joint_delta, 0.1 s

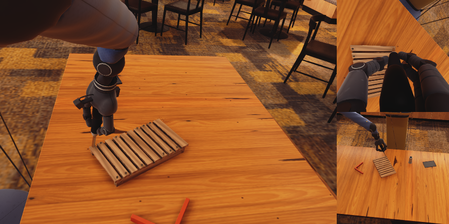R joints 87 42 -117 119 -55 -3 43, 544 -132 158, -16 24 -96, -47 83 29, 16, tips 0 -20 175, 15 21 178, -15 15 176. Torso joints 880. Base. Camera 592 -812 708, 20 79 -58, 98 -18 10

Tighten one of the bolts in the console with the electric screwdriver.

R498499500499501498499485t500519492i500483493m500490496 B500500500
